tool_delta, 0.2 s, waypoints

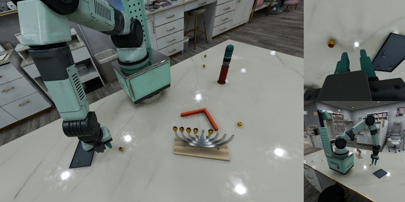R -280 514 291, -10 98 19, -88 0 -47, 26. Camera 1330, -10 68 72, 99 15 0

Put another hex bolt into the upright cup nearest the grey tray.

R475540505502518510488
